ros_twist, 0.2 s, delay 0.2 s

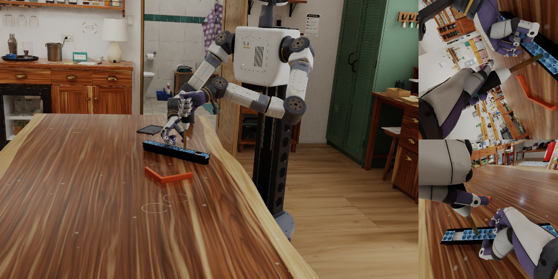R 637 31 56, 3 71 -70, 100 -5 -1, 21, tips 17 22 106, 17 72 107, 6 43 74, -10 41 66, -22 39 59. L 682 88 189, 81 44 -40, -44 89 10, 0, tips 66 -96 78, 21 -32 80, 6 -26 64, -11 -25 55, -27 -28 49. Base. Camera 1831 1252 574, -72 -64 -28, -67 74 5

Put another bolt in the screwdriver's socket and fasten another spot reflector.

right_twist: {linear: {x: 0.000, y: 0.000, z: 0.000}, angular: {x: 0.00, y: 0.00, z: 0.00}}
right_gripper: {position: 0.021}
right_thumb: {thumb_x: 0.000, thumb_y: 0.000, thumb_z: 0.000}
right_index: {index_x: 0.000, index_y: 0.000, index_z: 0.000}
right_middle: {middle_x: 0.000, middle_y: 0.000, middle_z: 0.000}
right_ring: {ring_x: 0.000, ring_y: 0.000, ring_z: 0.000}
right_little: {little_x: 0.000, little_y: 0.000, little_z: 0.000}
left_twist: {linear: {x: -0.001, y: -0.013, z: 0.003}, angular: {x: 0.00, y: 0.00, z: 0.00}}
left_gripper: {position: 0.000}
left_thumb: {thumb_x: 0.000, thumb_y: 0.000, thumb_z: 0.000}
left_index: {index_x: 0.000, index_y: 0.000, index_z: 0.000}
left_middle: {middle_x: 0.000, middle_y: 0.000, middle_z: 0.000}
left_ring: {ring_x: 0.000, ring_y: 0.000, ring_z: 0.000}
left_little: {little_x: 0.000, little_y: 0.000, little_z: 0.000}
cmd_vel: {linear: {x: 0.000, y: 0.000}, angular: {z: 0.00}}
